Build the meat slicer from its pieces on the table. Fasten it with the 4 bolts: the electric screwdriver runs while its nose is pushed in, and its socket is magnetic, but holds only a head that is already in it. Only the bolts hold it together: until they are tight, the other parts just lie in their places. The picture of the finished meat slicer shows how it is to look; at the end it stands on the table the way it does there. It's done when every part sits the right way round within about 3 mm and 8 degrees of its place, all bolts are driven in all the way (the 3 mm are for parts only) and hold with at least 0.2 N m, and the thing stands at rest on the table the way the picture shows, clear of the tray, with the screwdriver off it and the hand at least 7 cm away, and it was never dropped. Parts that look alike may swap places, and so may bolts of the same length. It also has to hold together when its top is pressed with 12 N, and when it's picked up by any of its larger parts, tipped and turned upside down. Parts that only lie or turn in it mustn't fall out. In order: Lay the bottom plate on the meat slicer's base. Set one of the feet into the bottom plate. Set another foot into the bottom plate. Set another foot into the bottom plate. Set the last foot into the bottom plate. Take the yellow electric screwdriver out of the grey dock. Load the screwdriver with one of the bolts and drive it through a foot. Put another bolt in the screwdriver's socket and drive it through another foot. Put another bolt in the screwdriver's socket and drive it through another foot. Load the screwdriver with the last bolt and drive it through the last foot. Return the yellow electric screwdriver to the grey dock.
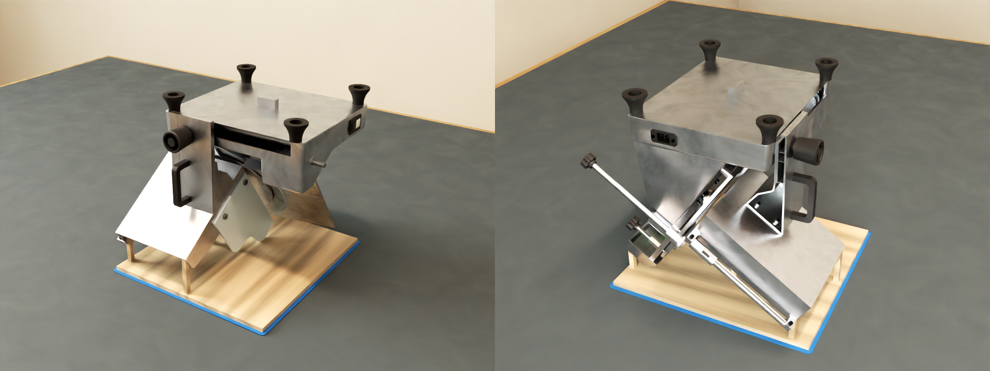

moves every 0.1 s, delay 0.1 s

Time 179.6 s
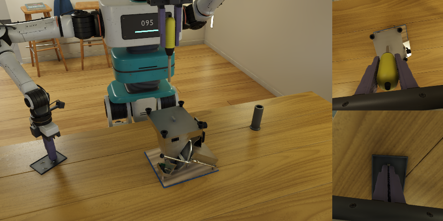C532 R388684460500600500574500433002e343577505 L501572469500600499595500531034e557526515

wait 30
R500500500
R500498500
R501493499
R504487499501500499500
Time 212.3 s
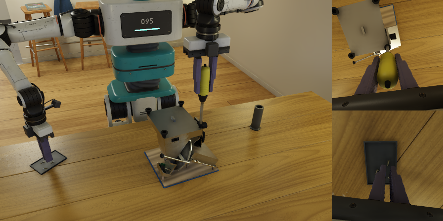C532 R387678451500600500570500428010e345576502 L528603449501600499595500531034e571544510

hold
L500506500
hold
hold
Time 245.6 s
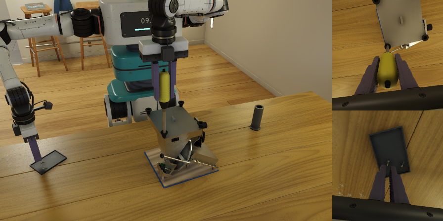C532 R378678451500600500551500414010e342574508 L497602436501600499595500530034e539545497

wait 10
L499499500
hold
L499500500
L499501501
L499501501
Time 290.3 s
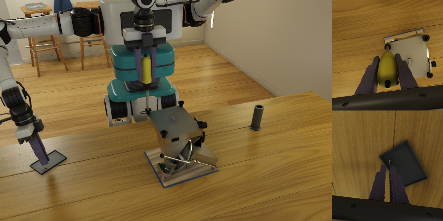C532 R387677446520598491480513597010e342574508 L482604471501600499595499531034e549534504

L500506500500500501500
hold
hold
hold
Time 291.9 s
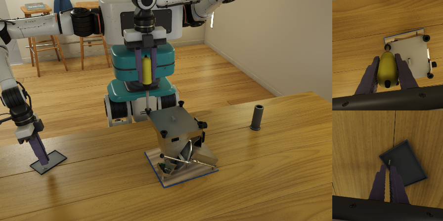C532 R387677446520598491480513597010e342574508 L482604471500600499595500531034e549535504

hold
hold
hold
hold
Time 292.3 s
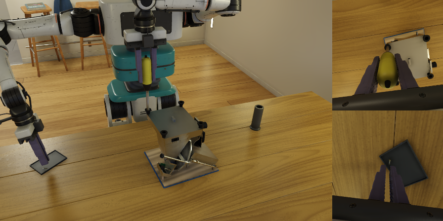C532 R387677445520598491480513597010e342574509 L482605471500600499595500531034e551545500

L499505500
hold
L500506500
hold
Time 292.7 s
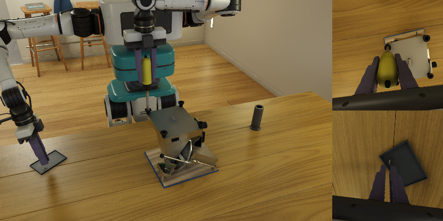C532 R387677446520598491480513597010e342574509 L482605471501600499595500531034e550545500

hold
hold
hold
L499506499
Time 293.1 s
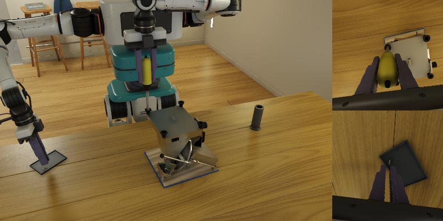C532 R387677446520598491480513597010e342574509 L482605471500600499595500531034e551545500

hold
hold
hold
R500501500 L500505500
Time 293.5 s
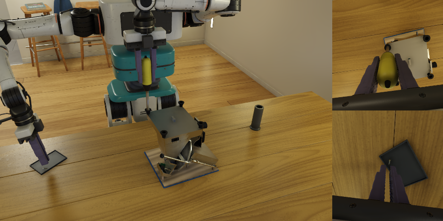C532 R387677446520598491480513597010e342574509 L482605471501600499595500531034e550545499

R500502500
R500504500 L499506500
R500506500
R500508500
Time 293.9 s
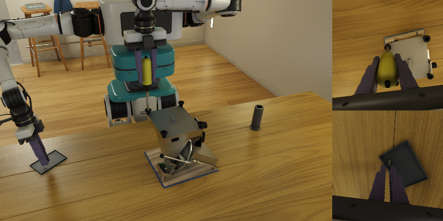C532 R387678446520598491480513597010e342574508 L482605471501600499595500531034e551545500

R501510500
R501510500
R500508500
R500506500
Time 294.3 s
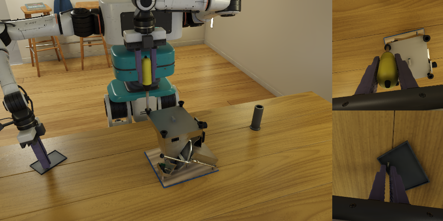C532 R388682446520598492480512597010e343575506 L482605471501600499595500531034e550545499

R500504500
R500503499
hold
hold
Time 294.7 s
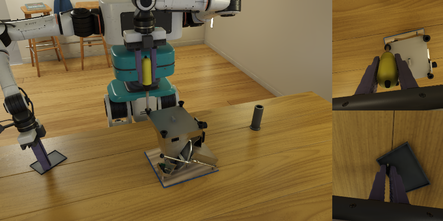C532 R388683446520598491480513597010e343575506 L482605471501600499595500531034e550545499

R500500500500500500497
hold
hold
hold
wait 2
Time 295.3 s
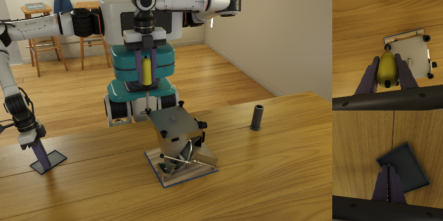C532 R388683446520598491480513597003e343575505 L482605471501600499595500531034e550545499

R498500501
R496500502500500502500
R495501503501500503500
R494501503502500504500
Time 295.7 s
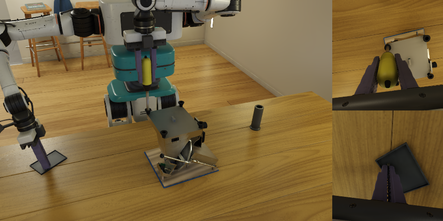C532 R387683446519598491480512597003e343575506 L482605471501600499595500531034e550545499

R494501502502500505500
R495501502502499505500
R497502501502500504500
R498501500501500503500
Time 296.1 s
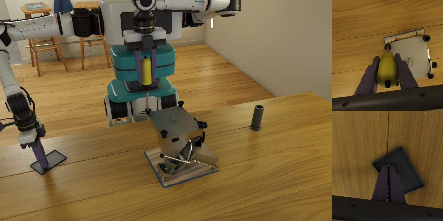C532 R384683448513599494479508597003e343575505 L482605471501600499595500531034e550545499

R499501500501500501507
hold
R500501501501500501500
R500501501501500503500
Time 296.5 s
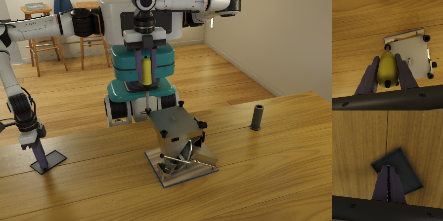C532 R384684448510599496479507597003e344575504 L482605471501600499595500531034e550545499

R501501499501500504500
R501501499502500504500
R500501500502500504500
R500501499502500504500
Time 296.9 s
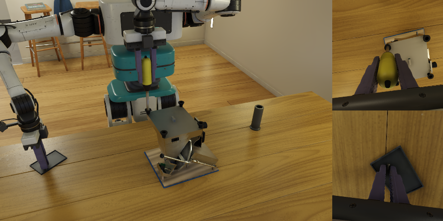C532 R384684448505600498478503598010e345576502 L482605471501600499595500531034e550545499

R500501499502500503500
R500501499501500502500
R500502500
hold
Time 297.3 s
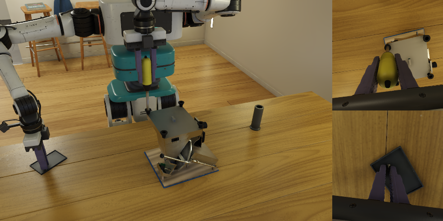C532 R384684448501600500478500598010e346576499 L482605471501600499595500531034e550545499

hold
R500501500500499500490
hold
R500501500500500500500
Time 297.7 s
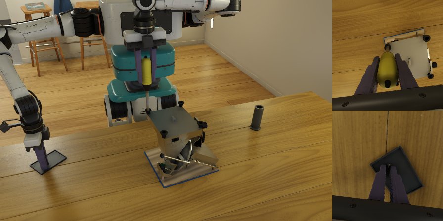C532 R384684448500600500478500597010e346576499 L482605471501600499595500531034e550545499

hold
hold
hold
hold
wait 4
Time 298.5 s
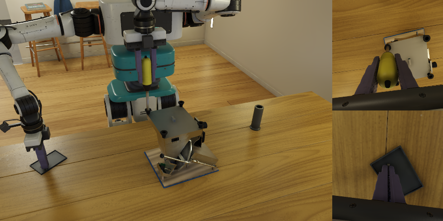C532 R384684448500600500478500598002e346576499 L482605471501600499595500531034e550545499

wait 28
R500499500 L500504500
R500497500 L500502500
R502491499500499500500 L500497500
R504486500500496500500 L500492500
R508481501500490500500 L501485500
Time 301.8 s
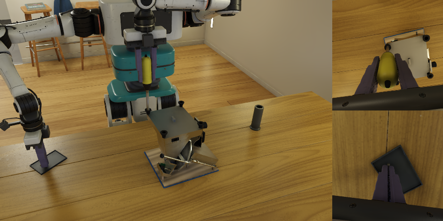C532 R385682448500600500476500597002e346576500 L482604471500600499595500531034e551545500

R513476502500483501500 L504474500
R518474503500476501500 L509469500
R522474502500469501500 L515466499
R525476502499465502500 L520463498e508480512
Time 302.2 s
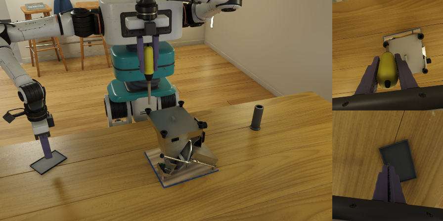C532 R391671449499600499449500586002e345575501 L484593471500600499595500531034e551541501

R528477503498463502500 L524462497e509474517
R529478503497462502500 L526465498e509472520
R529480502496462502500 L525469498e508477518
R530481502495462502500 L520476498e506482515
